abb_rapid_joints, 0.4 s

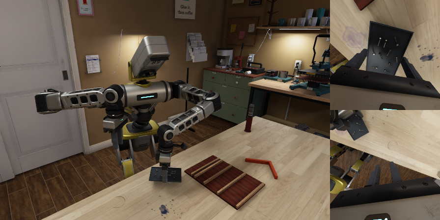R joints 110 56 -91 114 -73 100 9, 385 -225 255, 0 0 -100, 77 -64 0, 27. L joints 93 9 -109 94 -88 72 -35, 399 -18 58, 0 0 -100, 88 -47 0, 96. Torso joints 353. Base. Camera 1121 -346 679, -85 38 -36, 41 91 0
T_ROB_R: MoveAbsJ [110.1,55.8,-90.8,113.5,-73.4,99.9,8.6], vmax, fine, tool0;
T_ROB_R: g_MoveTo 27.4;
T_ROB_L: MoveAbsJ [93.1,9.4,-108.6,93.7,-88.2,71.9,-34.6], vmax, fine, tool0;
T_ROB_L: g_MoveTo 95.8;
Set_torso [352.6];
Set_base [0.0,0.0,0.0];

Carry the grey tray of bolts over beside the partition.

T_ROB_R: MoveAbsJ [110.1,55.8,-90.8,113.7,-73.3,99.9,8.7], vmax, fine, tool0;
T_ROB_L: MoveAbsJ [90.8,7.0,-109.4,90.5,-89.5,70.6,-36.1], vmax, fine, tool0;
T_ROB_L: g_MoveTo 85.7;
Set_base [0.1,0.0,0.0];
